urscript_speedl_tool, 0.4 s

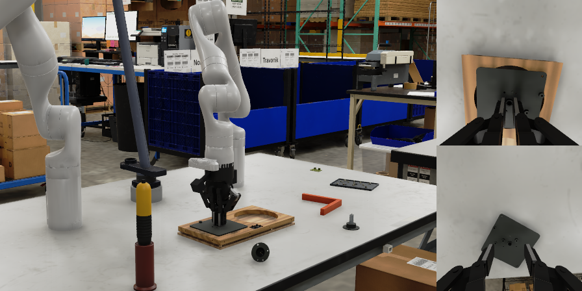R -635 430 1248, 0 100 1, 64 1 -77, 50. L 6 463 1508, 1 100 1, -76 0 65, 11. Camera 1275, 0 18 98, 100 -1 0

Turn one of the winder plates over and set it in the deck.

speedl(in_tool([0.000, 0.000, 0.000, 0.00, 0.00, 0.00]), a=5) # right
rq_move(106) # right
speedl(in_tool([0.000, 0.000, 0.000, 0.00, 0.00, 0.00]), a=5) # left
rq_move(178) # left
